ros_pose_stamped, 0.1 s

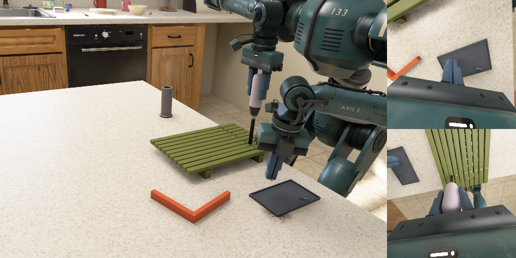R 410 65 192, 0 0 -100, 3 -100 0, 34. L 508 252 62, 0 -14 -99, -84 54 -8, 2. Base. Camera 1098 768 485, -52 -76 -39, -84 54 7
right_pose: {position: {x: 0.4101, y: 0.0651, z: 0.1923}, orientation: {x: -1.000, y: -0.015, z: 0.000, w: 0.001}}
right_gripper: {position: 0.0337}
left_pose: {position: {x: 0.5084, y: 0.2521, z: 0.0620}, orientation: {x: 0.477, y: -0.876, z: 0.062, w: 0.032}}
left_gripper: {position: 0.0017}
base: {forward: 0.0000, left: 0.0000, turn_left: 0.000}

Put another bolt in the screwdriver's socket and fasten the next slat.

right_pose: {position: {x: 0.4102, y: 0.0651, z: 0.1886}, orientation: {x: -1.000, y: -0.015, z: 0.000, w: 0.001}}
right_gripper: {position: 0.0004}
left_pose: {position: {x: 0.5017, y: 0.2475, z: 0.0608}, orientation: {x: 0.585, y: -0.803, z: 0.095, w: 0.067}}
left_gripper: {position: 0.0000}
